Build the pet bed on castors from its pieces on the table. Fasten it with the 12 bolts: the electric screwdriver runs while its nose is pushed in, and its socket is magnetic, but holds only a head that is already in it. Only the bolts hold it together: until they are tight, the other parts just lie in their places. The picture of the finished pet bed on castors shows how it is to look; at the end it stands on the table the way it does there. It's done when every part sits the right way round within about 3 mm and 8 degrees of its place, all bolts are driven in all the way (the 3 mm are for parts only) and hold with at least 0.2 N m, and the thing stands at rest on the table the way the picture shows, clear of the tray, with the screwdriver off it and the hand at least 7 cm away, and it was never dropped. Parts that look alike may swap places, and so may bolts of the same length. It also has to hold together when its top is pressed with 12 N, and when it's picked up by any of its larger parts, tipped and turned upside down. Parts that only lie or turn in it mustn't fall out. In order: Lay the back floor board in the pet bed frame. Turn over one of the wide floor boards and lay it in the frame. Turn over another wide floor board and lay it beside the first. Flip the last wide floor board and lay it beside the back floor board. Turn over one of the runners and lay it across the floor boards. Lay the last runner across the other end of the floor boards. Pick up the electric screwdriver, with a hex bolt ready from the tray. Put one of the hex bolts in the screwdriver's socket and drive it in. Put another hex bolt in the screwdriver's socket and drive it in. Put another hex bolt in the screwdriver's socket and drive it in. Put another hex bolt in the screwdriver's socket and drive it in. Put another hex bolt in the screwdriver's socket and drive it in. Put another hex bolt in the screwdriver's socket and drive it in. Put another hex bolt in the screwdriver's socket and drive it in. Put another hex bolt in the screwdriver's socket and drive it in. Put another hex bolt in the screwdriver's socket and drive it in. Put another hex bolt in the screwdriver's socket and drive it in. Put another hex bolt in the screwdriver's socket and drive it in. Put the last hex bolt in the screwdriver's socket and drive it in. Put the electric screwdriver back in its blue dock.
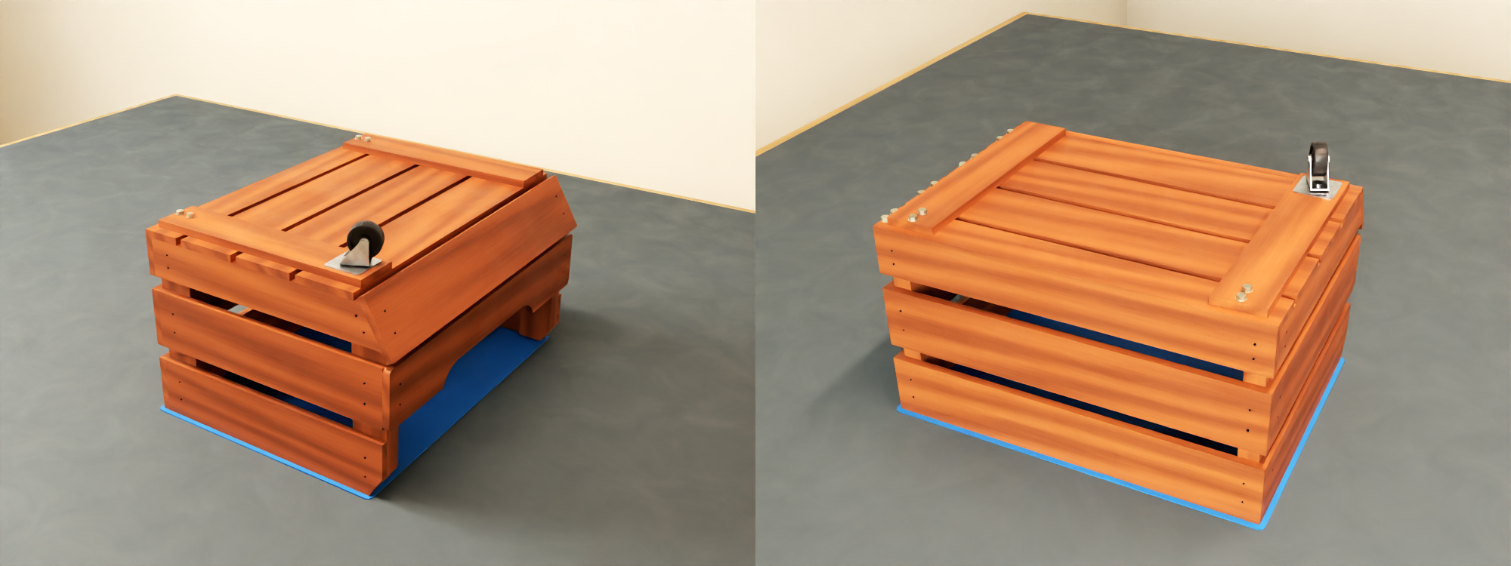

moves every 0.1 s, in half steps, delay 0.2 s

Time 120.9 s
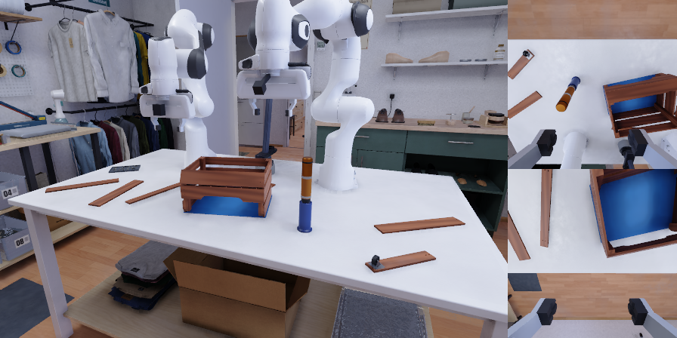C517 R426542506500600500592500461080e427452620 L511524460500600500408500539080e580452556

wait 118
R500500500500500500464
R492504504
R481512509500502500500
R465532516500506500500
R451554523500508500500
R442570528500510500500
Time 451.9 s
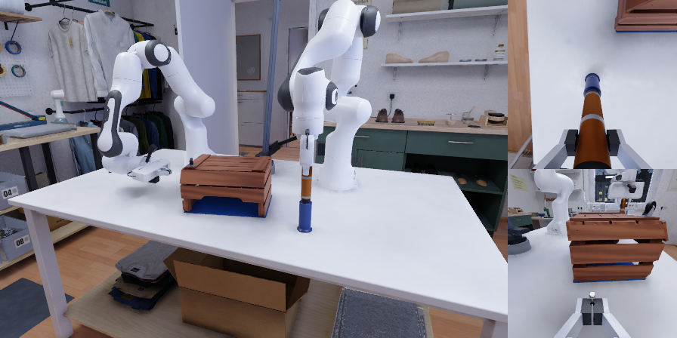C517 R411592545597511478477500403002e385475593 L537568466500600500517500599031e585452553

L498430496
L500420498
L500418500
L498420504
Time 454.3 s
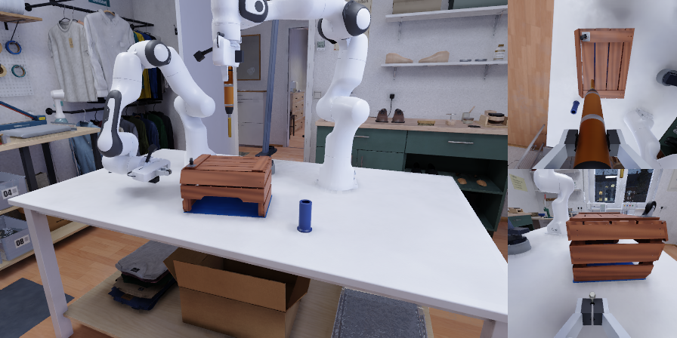C517 R411592545597511478477500403002e385475593 L472501510499600500517500599031e579451562

L413512553
L413520551
L413528551
L415536549
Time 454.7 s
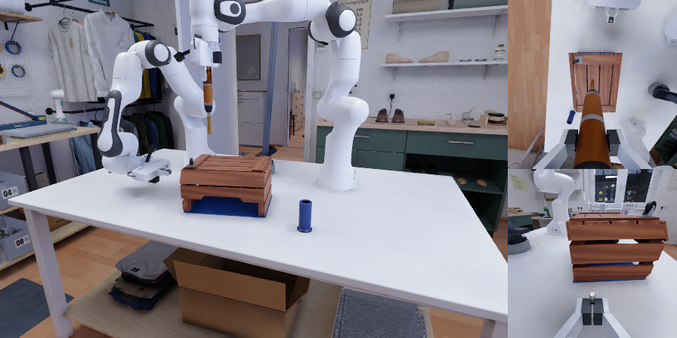C517 R411592545597511478477500403002e385475593 L454503521499600500517500599031e566454559

L419544547
L423552545500500502500e438528500
L424558543
L426562541
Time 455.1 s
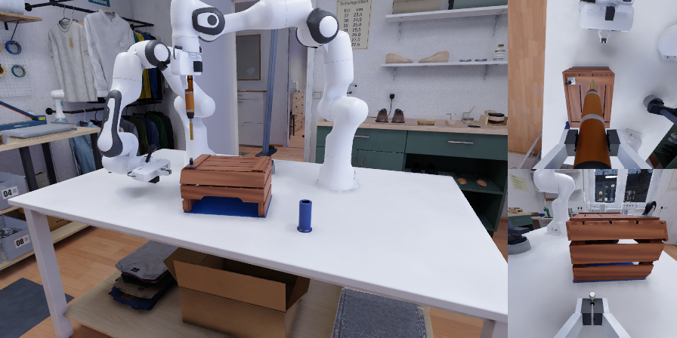C517 R411592545597511478477500403002e385475593 L436511531498600500517500599031e552460558

L430566538
L434568538500502502500
L438568534
L450558527500500502500
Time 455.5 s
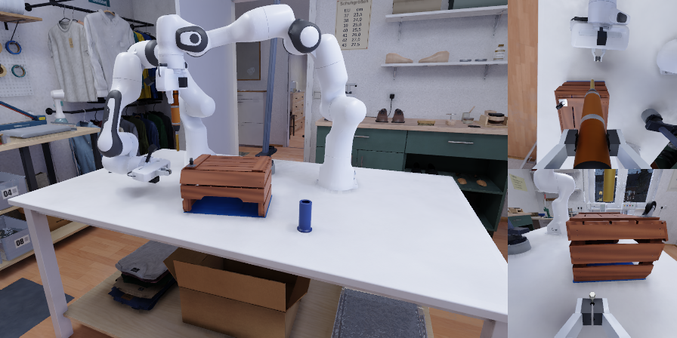C517 R411592545597511478477500403002e385475593 L420525540498600500516500599031e538469557

L469542516
L486522507
hold
hold
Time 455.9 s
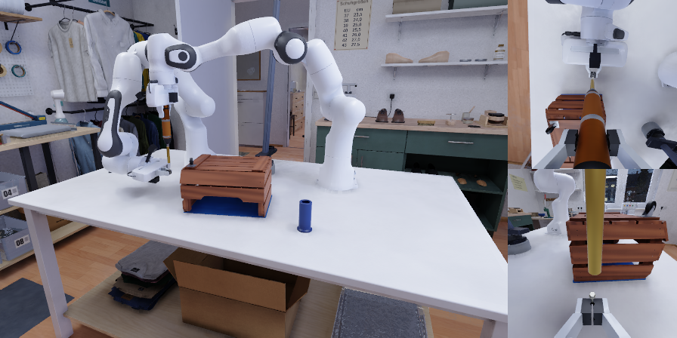C517 R411592545597511478477500403002e385475593 L411536545497600500517500599031e531475558

hold
hold
hold
hold
L500498500
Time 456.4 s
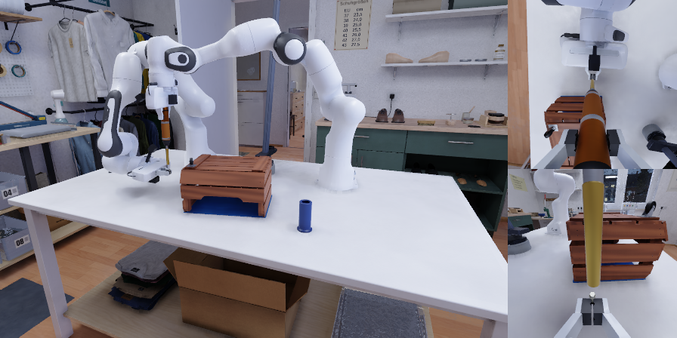C517 R411592545597511478477500403002e385475593 L411537545497600500517500599031e531475558

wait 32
L500500500
L502506500
L504512500
L504514500
L504512502
L502512502
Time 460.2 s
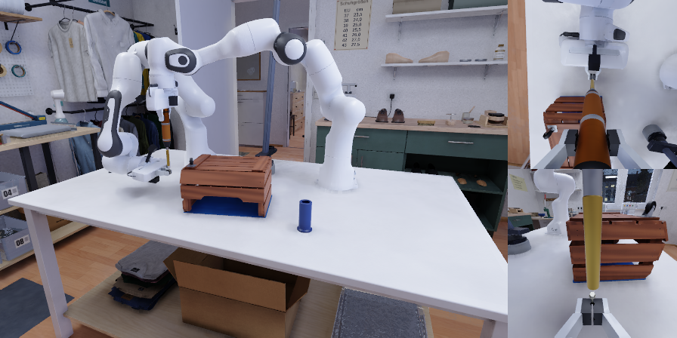C517 R411592545597511478477500403002e385475593 L411539545497600500517500599031e532474558

L500510500
L500512500
L500512500
R500498500498500496500 L500514500
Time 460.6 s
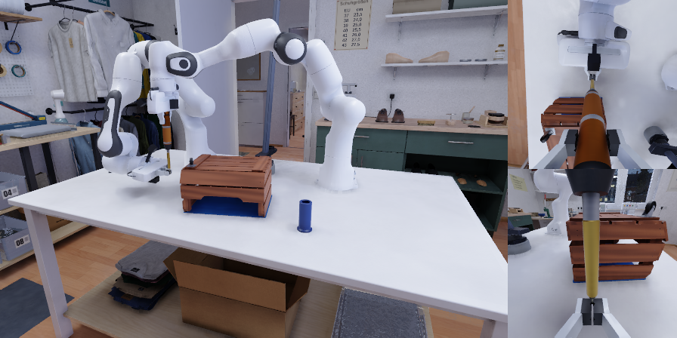C517 R411592545597511478477500403002e385475593 L412542545497600500517500599031e532474557

R502498500497500490500 L500516500
R502498500497500488500 L502514500
R502498500497500490500 L502508500
R500496498498500494500 L500502500
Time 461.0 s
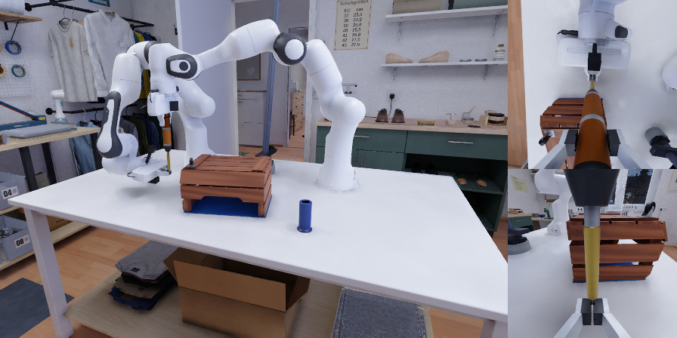C517 R412593545597508478477500403002e383477592 L412543545497600500517500599031e531475557

L500500500
L500500500
hold
hold
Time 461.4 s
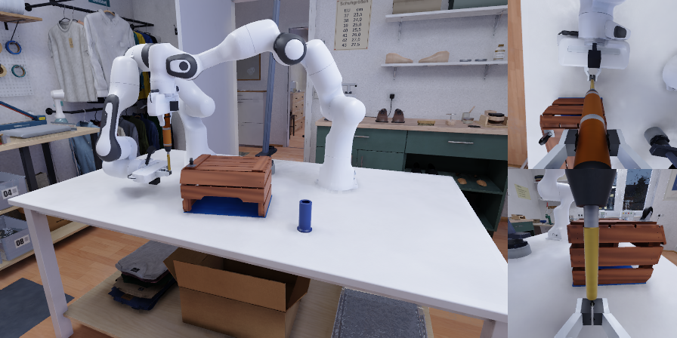C517 R412592545597504477477500403002e382478592 L412543545497600500517500599031e532475557

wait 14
L500498500
L500492500
L500486500
L500482500
L500484500
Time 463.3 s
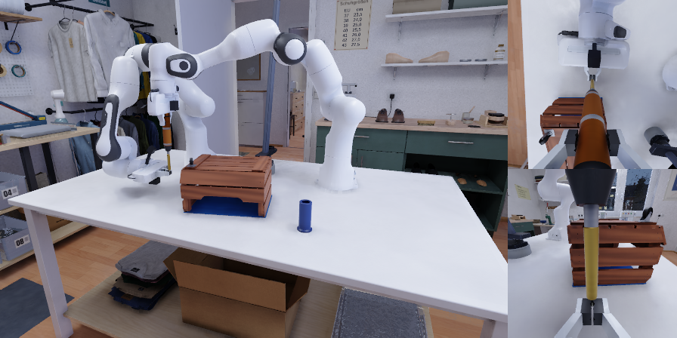C517 R412592545597504478478500403002e383478592 L412542545497600500517500599031e532474557

hold
hold
hold
hold
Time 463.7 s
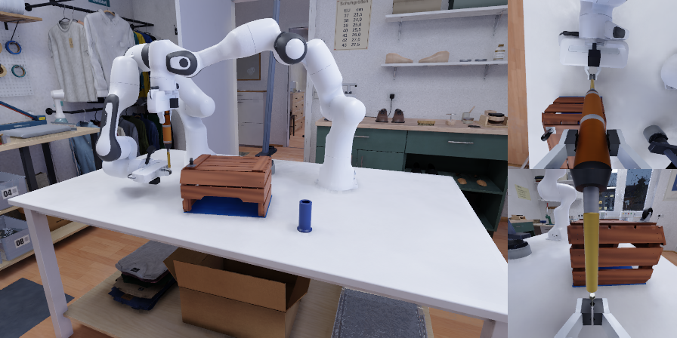C517 R412592545597504477477500403002e382478592 L412540545497600500517500599031e532474557

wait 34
L500502500
L500506500
L500508500
L500508500
L500510500
L502512500
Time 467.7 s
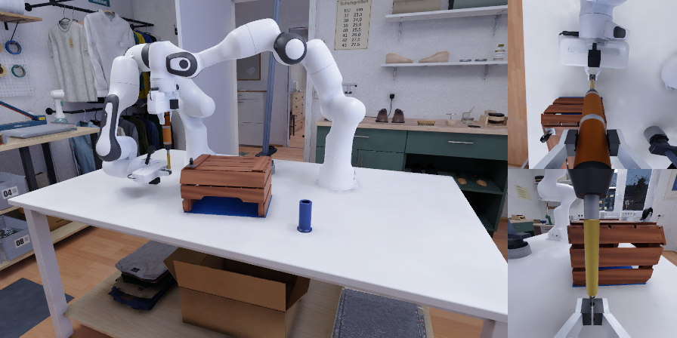C517 R412592545597504477477500403002e382478592 L412542545497600500517500599031e532474557

L502512500
L500516500
L500514500
R500496500
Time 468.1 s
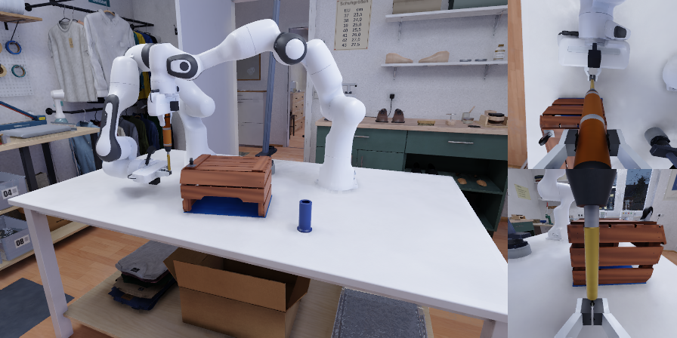C517 R412593545597504477477500403002e382478592 L412543545497600500517500599031e532474557

L502504500
L502502500
L500500500
L500500500
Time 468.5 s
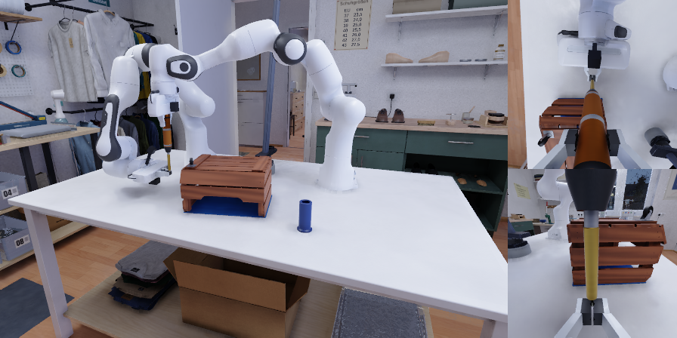C517 R412592545597504477477500403002e382478592 L412543545497600500517500599031e532474557

hold
hold
hold
hold
hold
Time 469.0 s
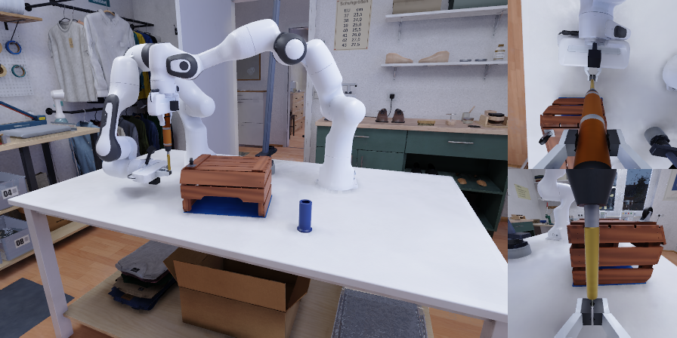C517 R412592545597504477477500403002e382478592 L412543545497600500517500599031e532474557

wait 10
L502498500
L502492500
L500486500
L498482500
hold
L500494500
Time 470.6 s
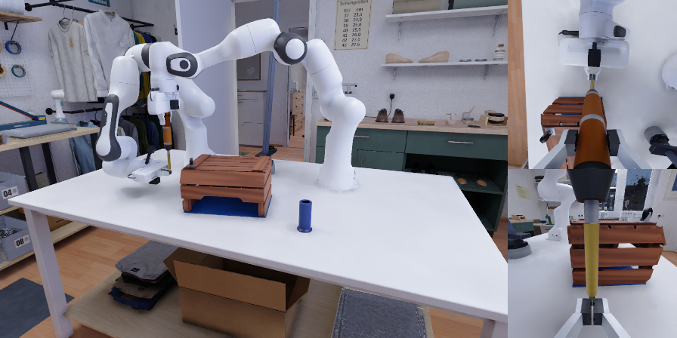C517 R412592545597504477477500403002e382478592 L412541545497600500517500599031e532474557

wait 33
L500500500
L498504500
L498506500
L500508500
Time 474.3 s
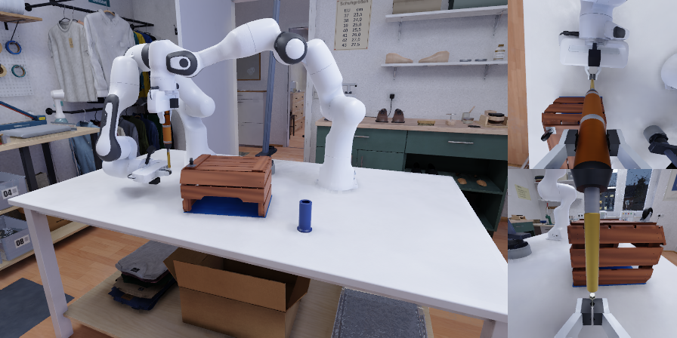C517 R412592545597504477477500403002e382478592 L412540545497600500517500599031e532474557

L500508500
L500510500
L502512500
R500498500500500502500 L502516500
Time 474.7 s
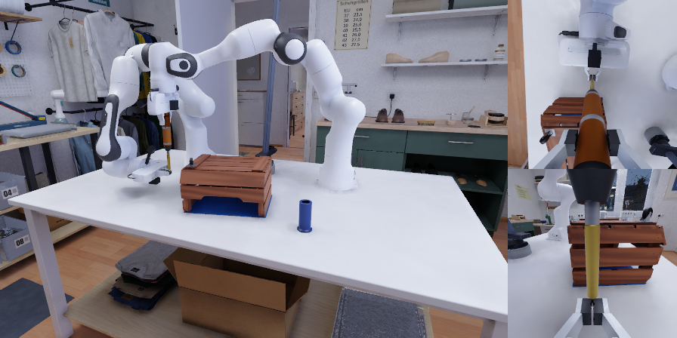C517 R412592545597504477477500403002e382478592 L412543545497600500517500599031e532475557

R500498500500500504500 L502516500
R500496500502500504500 L500512500
R500496498502500504500 L500508500
L500504500500500498500
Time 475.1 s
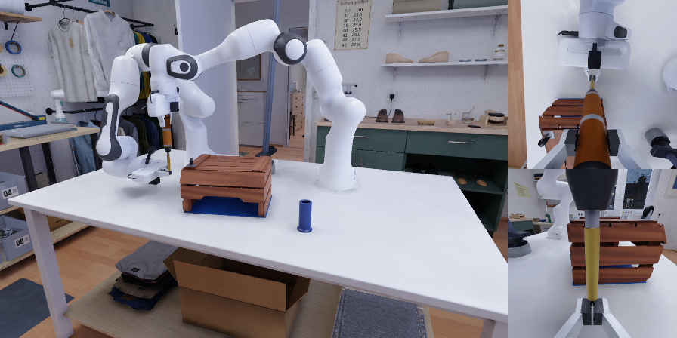C517 R412593545597506477477500403002e383477592 L412544545497600500517500599031e532475557

L502502500
L502500500
L500500500
hold
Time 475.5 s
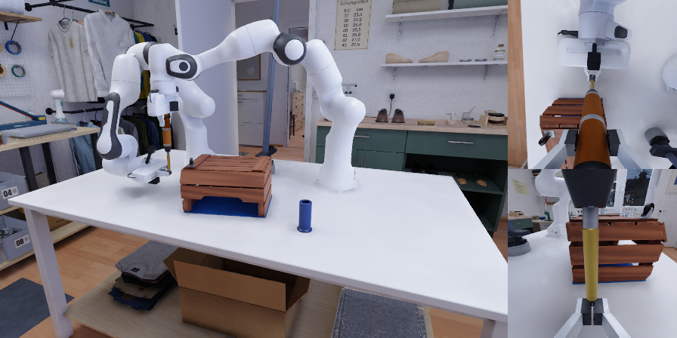C517 R412592545597508477477500403002e384476592 L412543545497600500517500599031e531475557

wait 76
L500500500
L500494500
L500488502
L500484502
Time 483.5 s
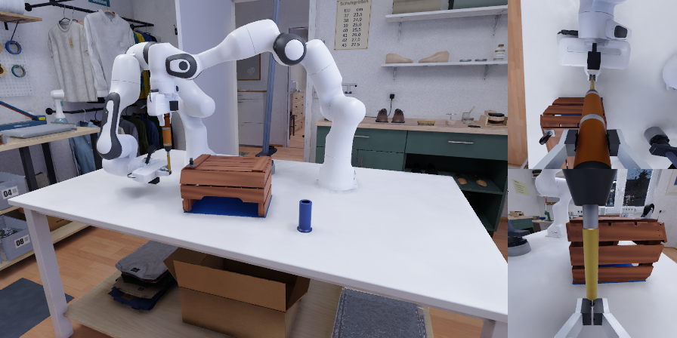C517 R412592545597508477477500403002e384476592 L412543545498600500517500599031e531475557

L500484500
hold
hold
hold
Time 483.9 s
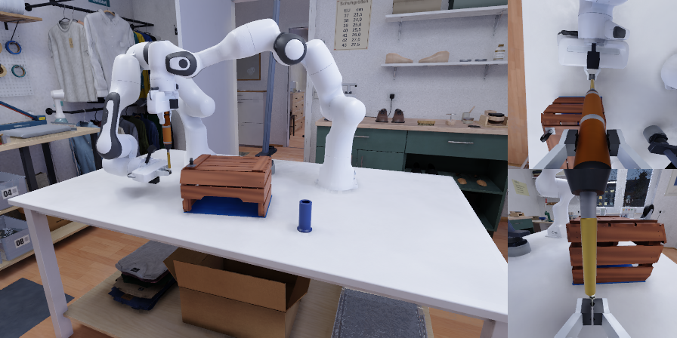C517 R412592545597508477477500403002e384476592 L412540545498600500517500599031e532474557

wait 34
L498502498
L496506498
L498508498
L500508500
L500510500
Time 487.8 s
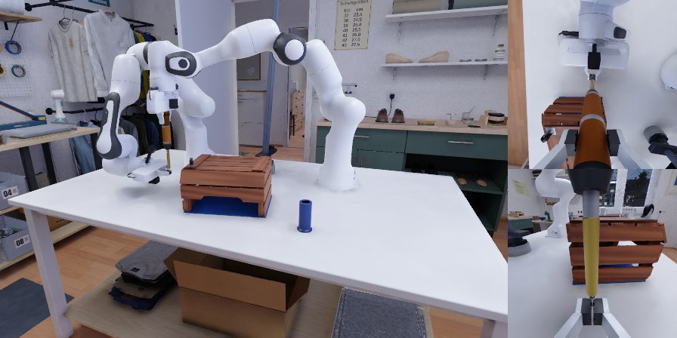C517 R412592545597508477477500403002e384476592 L411541545498600500517500599031e531475557

L500512500
R500498500498500498500 L500514500
R500498500498500496500 L500516500
hold
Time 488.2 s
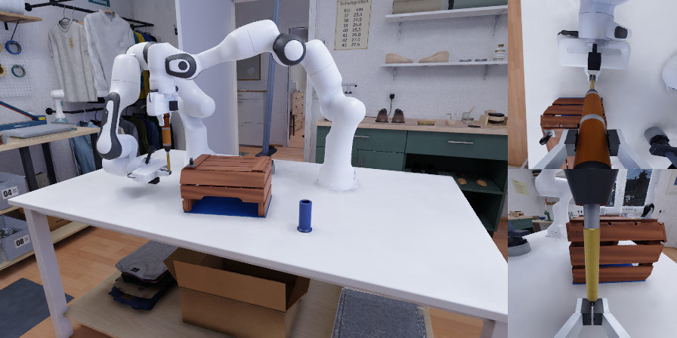C517 R411592545597508477477500403002e384477592 L411543545498600500517500599031e531475557

L502510500
R500494500500500498500 L502504500
L502502500
R500496500 L502500500
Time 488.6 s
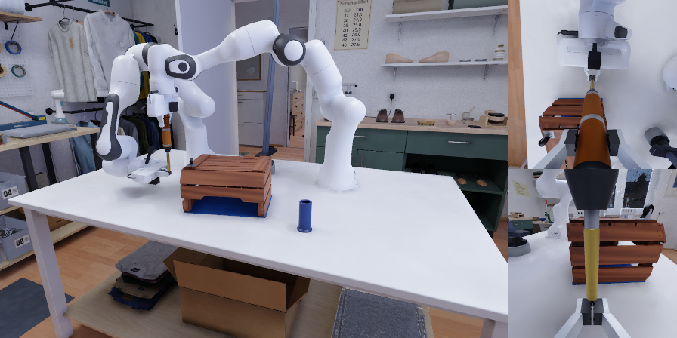C517 R411593545597506477477500403002e383477592 L411543545497600500517500599031e531475557

L502500500
hold
hold
hold
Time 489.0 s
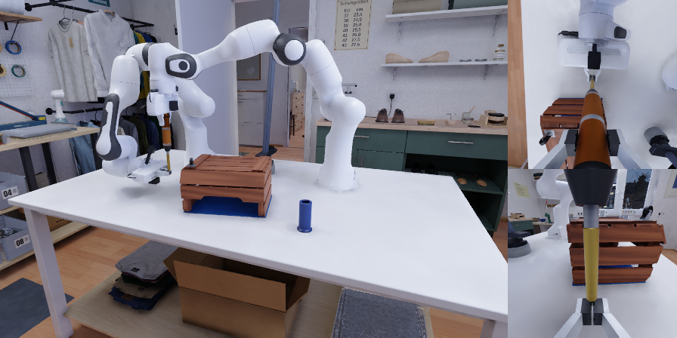C517 R411592545597506477477500403002e383477592 L411542545497600500517500599031e531475557

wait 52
L502506498
L502510498
L502512498
L502514498
hold
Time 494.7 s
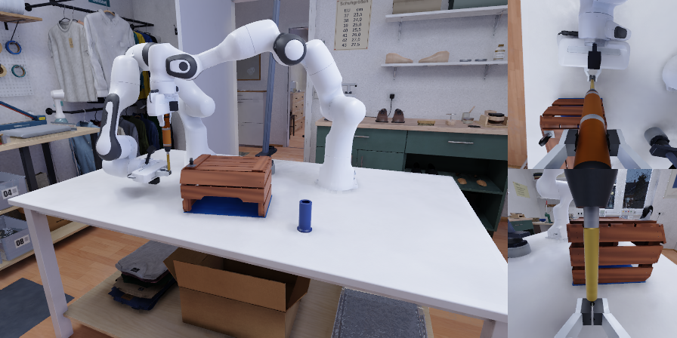C517 R411592545597506477477500403002e383477592 L411543545497600501517500599031e531475557

L502510500
L504506500
hold
R502498500500500500505 L502506498
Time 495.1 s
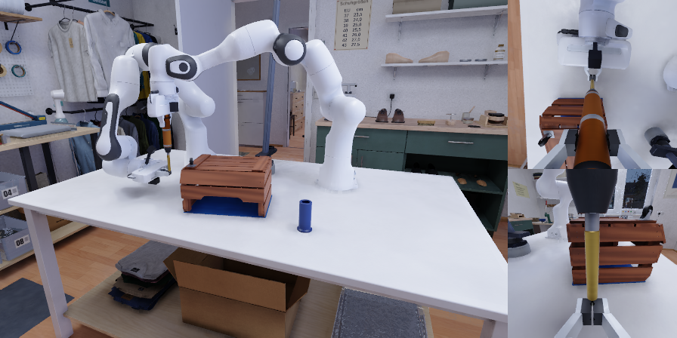C517 R411592545597506477477500403003e383477592 L412544545497600500517500599031e532475557

L502506498
R500496500 L500502498
L500498500
L498498500
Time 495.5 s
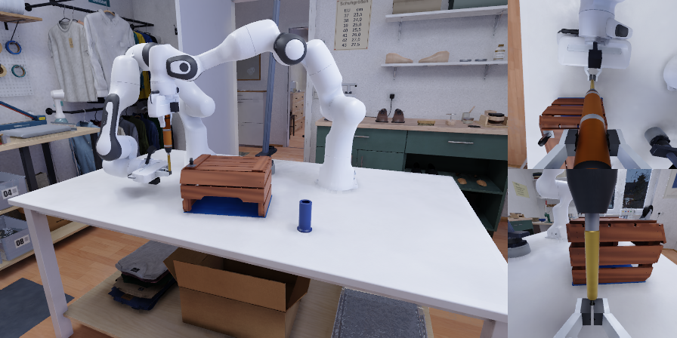C517 R412592545597506477477500403003e383477592 L412544545497600500517500599030e532475557

L498498500
hold
hold
hold
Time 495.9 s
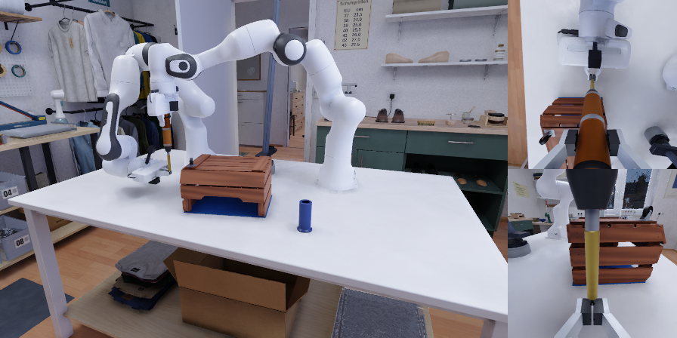C517 R411592545597506477477500403002e383477592 L412543545498600501517500599031e531475557

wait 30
R500500500500500500516
hold
hold
hold
L500490500
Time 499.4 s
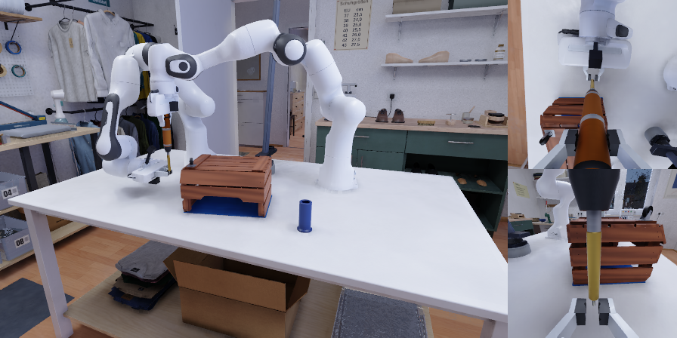C517 R412592545597506477477500403018e383477592 L412543545498600500517500599031e531475557

L500480500
R494500502 L504468504
R484498505 L515462509
R469498510500496502500 L533460520
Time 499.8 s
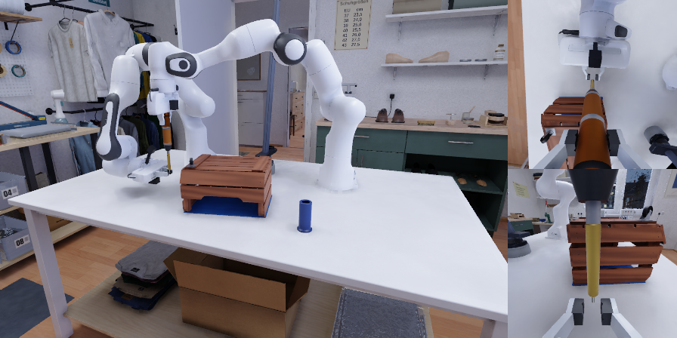C517 R411592545597506477477500403018e383477592 L412540545498600500517500599031e532474557

R455498521500486506500 L558462533
R448500535501472512496 L577464541
R447500551501458518500 L587468545
R447502559501446524500 L591474543
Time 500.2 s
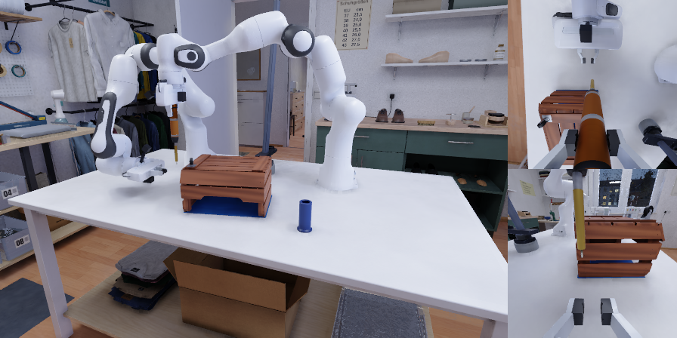C517 R402592550599510487487499401018e382477593 L423533551497600500517500599031e543465560

R452504561500442526496 L592476538
R453506557496440526500 L596476534
R453506555492440527500 L596478530
R451506553490440527500 L598478522
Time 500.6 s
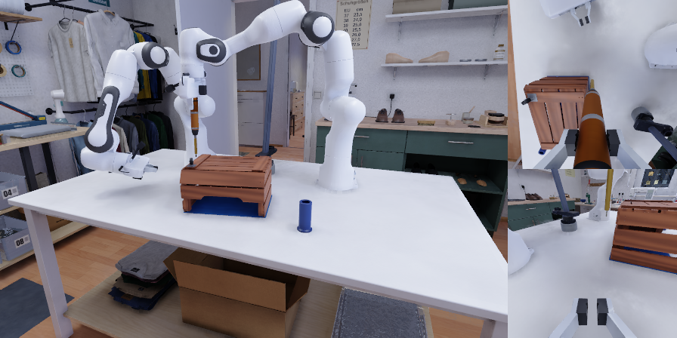C517 R392593562593528525526500404010e384475593 L443528560497600500517500599031e563455565

R449506549487440525500 L601478512
R447506545485440523500 L602476500
R440508542483440521500 L602480490e599494508
R436508538479440519500 L599482478
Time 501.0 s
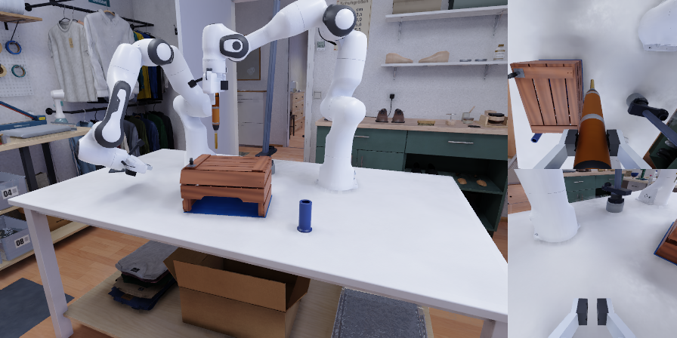C517 R380594573568546557564499423010e390471594 L464524563497600500517501599031e584451569

R434508534477440517500 L596484468
R430508530477440515500 L594484460
R427508526477440513500 L591486450
R425508525475440510500 L589486445
